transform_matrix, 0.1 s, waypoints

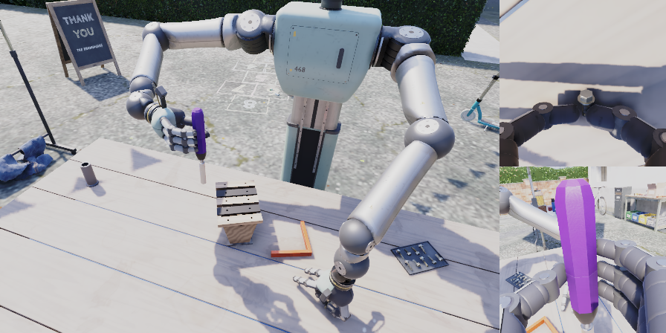R 534 -224 421, 34 94 -2, 94 -34 0, 21, tips 0 -21 145, 23 18 146, 0 18 146, -23 18 146. L 612 176 6, -5 -6 -100, 57 82 -8, 5, tips 0 12 129, 23 -102 129, 0 -10 130, -23 -103 129. Base. Camera 1076 85 807, -75 -24 -61, -32 95 3
right matrix: 0.003 0.939 0.345 0.534 0.018 -0.345 0.938 -0.224 1.000 0.004 -0.018 0.421; gripper: 0.021; thumb: 0.000 -0.021 0.145; index: 0.023 0.018 0.146; middle: 0.000 0.018 0.146; ring: -0.023 0.018 0.146
left matrix: -0.822 0.568 -0.049 0.612 0.570 0.819 -0.064 0.176 0.004 -0.081 -0.997 0.006; gripper: 0.005; thumb: 0.000 0.012 0.129; index: 0.023 -0.102 0.129; middle: 0.000 -0.010 0.130; ring: -0.023 -0.103 0.129
base: 0.000 0.000 0.000

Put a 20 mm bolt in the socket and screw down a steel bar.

right matrix: 0.003 0.938 0.345 0.534 0.019 -0.345 0.938 -0.224 1.000 0.004 -0.019 0.421; gripper: 0.007; thumb: 0.000 0.009 0.129; index: 0.023 0.001 0.140; middle: 0.000 0.001 0.140; ring: -0.023 0.000 0.140
left matrix: -0.824 0.566 -0.042 0.612 0.567 0.821 -0.066 0.176 -0.002 -0.078 -0.997 0.001; gripper: 0.004; thumb: 0.000 0.012 0.128
base: 0.000 0.001 0.000
